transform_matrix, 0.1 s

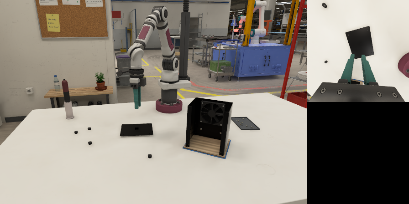R 279 -234 146, 0 1 -100, -89 46 1, 22. Camera 1206 -345 497, -92 19 -34, 20 98 -1
matrix: -0.461 -0.887 -0.005 0.279 -0.887 0.461 0.006 -0.234 -0.003 0.007 -1.000 0.146; gripper: 0.022

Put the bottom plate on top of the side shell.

matrix: -0.258 -0.966 -0.007 0.268 -0.966 0.258 -0.004 -0.238 0.005 0.005 -1.000 0.099
